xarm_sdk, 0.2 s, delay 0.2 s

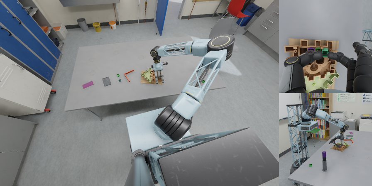R 590 -201 47, -34 -15 -93, -91 31 28, 12, tips 0 -20 158, 30 94 176, 0 15 160, -30 94 176. Base. Camera 3 186 878, 47 -13 -88, -26 -96 0
arm.set_servo_cartesian([590.1, -201.4, 47.1, 163.1, -14.4, -104.8])
arm.set_gripper_position(67)
arm.move_thumb(0.0, -20.0, 158.1)
arm.move_index(30.3, 94.3, 176.3)
arm.move_middle(0.0, 15.4, 159.8)
arm.move_ring(-30.3, 94.4, 176.1)
base.move(0.0, 0.0, 0.0)

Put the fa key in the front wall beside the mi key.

arm.set_servo_cartesian([591.1, -201.7, 47.1, 163.5, -9.7, -106.2])
arm.set_gripper_position(0)
arm.move_thumb(0.0, -16.5, 156.0)
arm.move_index(30.3, 94.3, 176.8)
arm.move_middle(0.0, 10.1, 157.5)
arm.move_ring(-30.3, 94.4, 176.7)
